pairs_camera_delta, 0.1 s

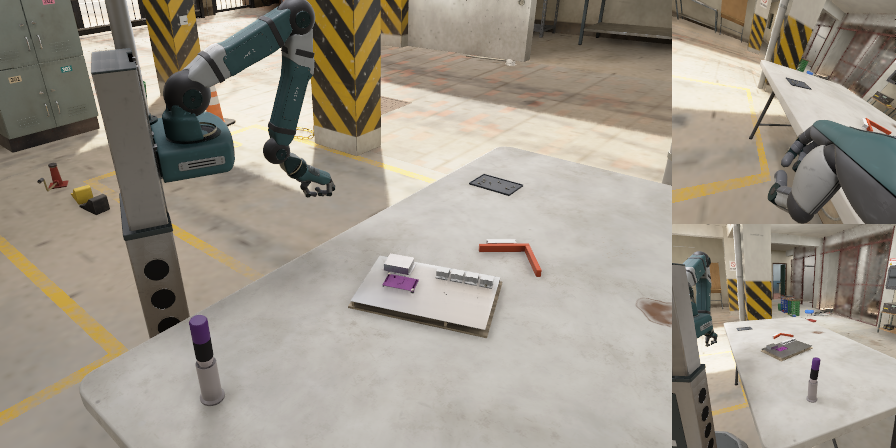R -53 -82 1760, 1 69 72, 100 -8 6, 2, tips 18 34 106, 18 59 108, 6 44 74. Base. Camera 815, -4 -88 -48

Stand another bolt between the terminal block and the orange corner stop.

position x=-5 y=-4 z=+8 rotation rx=-0.1 ry=-1.1 rz=-0.6 grip=+1 thumb thumb_x=+0 thumb_y=+0 thumb_z=+0 index index_x=+0 index_y=+0 index_z=+0 middle middle_x=+0 middle_y=+0 middle_z=+0 | base forward=+47 left=+2 turn_left=+6.4
